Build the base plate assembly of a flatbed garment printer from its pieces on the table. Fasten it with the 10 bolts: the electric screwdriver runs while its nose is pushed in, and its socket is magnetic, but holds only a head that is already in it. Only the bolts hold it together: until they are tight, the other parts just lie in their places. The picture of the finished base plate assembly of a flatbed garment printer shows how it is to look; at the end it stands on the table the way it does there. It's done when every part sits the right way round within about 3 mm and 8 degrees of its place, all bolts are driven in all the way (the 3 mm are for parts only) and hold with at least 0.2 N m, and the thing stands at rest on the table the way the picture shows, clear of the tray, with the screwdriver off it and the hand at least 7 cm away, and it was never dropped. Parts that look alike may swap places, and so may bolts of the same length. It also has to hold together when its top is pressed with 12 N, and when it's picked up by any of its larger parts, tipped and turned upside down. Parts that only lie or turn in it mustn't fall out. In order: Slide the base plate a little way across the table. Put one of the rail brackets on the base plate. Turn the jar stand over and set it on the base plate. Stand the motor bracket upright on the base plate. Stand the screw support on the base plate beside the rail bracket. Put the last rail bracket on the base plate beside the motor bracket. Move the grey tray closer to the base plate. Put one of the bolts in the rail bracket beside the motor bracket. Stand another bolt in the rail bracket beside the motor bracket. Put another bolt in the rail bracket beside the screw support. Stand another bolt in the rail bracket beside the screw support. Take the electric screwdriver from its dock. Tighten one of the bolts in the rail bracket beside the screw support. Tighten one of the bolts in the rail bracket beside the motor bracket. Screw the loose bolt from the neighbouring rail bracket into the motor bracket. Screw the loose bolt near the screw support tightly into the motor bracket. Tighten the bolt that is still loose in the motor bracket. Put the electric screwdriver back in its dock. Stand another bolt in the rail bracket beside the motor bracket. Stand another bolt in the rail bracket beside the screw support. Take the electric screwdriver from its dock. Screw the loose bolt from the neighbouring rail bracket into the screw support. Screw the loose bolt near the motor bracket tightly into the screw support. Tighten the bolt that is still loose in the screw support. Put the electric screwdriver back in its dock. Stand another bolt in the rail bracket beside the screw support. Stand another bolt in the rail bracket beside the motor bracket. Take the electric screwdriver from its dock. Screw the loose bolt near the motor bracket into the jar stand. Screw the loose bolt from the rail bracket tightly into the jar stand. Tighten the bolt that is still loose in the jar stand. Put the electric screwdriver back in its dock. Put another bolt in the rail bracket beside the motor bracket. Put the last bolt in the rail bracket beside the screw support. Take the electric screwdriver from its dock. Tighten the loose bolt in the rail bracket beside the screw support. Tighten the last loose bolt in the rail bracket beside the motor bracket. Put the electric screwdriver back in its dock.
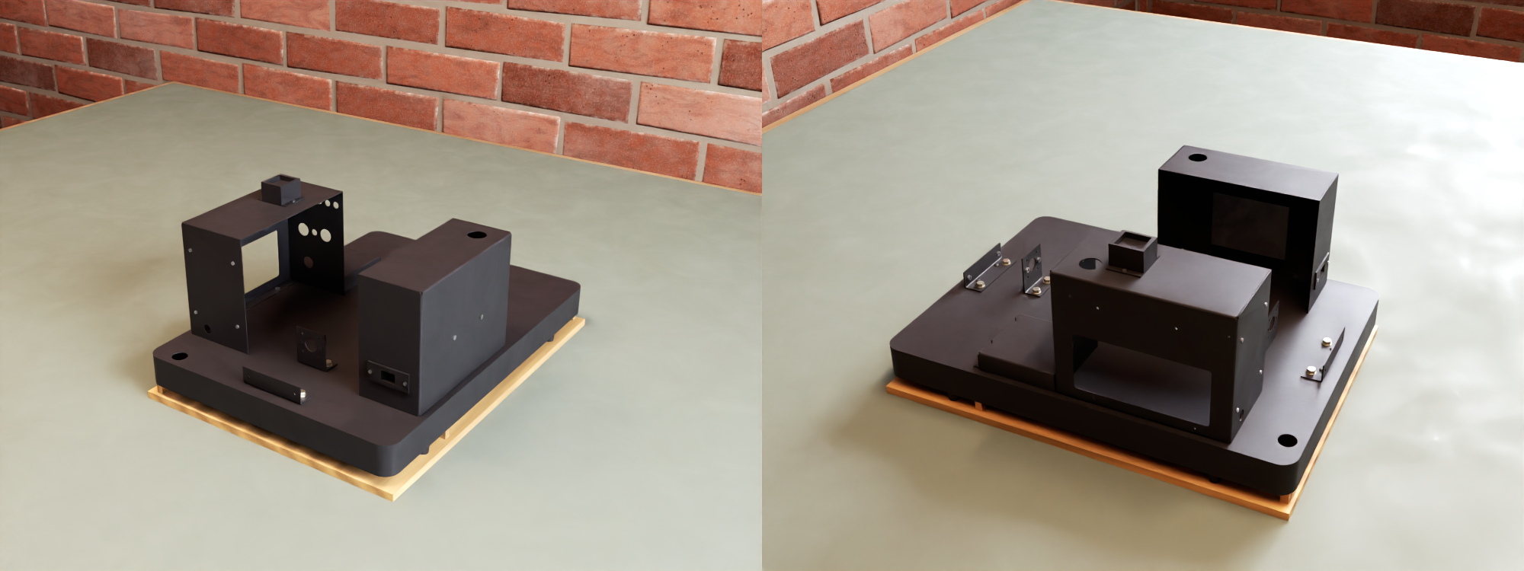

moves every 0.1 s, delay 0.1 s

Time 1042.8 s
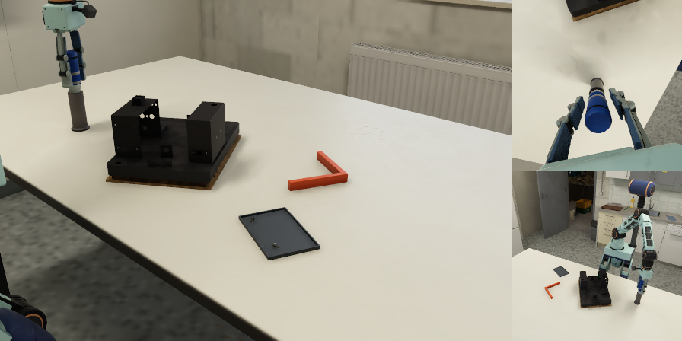C525 R386591592500600500482500402058e365479517

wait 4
R500498500
R499494499
R499488500
R499480500e495494493
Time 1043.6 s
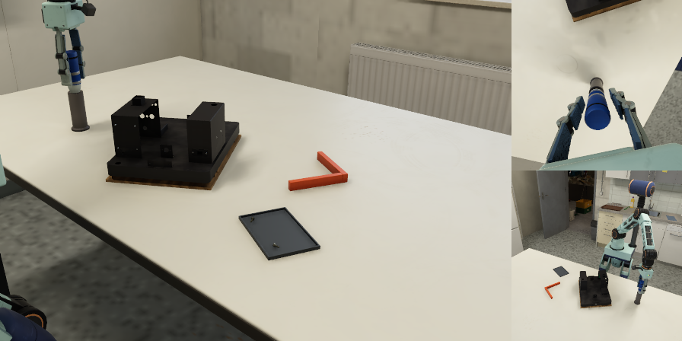C525 R386589591500600500482500402058e365478516

R499472500
R499465500
R501463501
R500467500
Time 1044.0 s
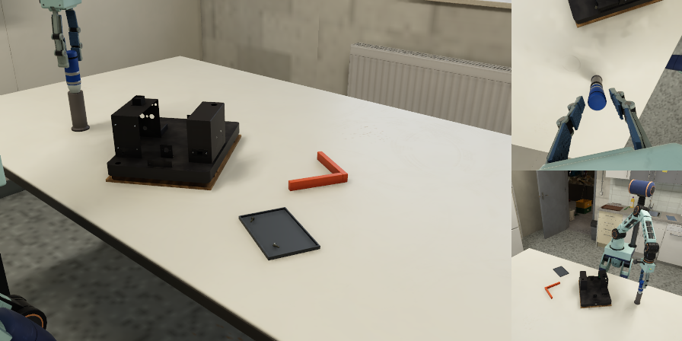C525 R386574591500600501482501402058e364474512

R499474500
R500483500
R501490501
R501496500
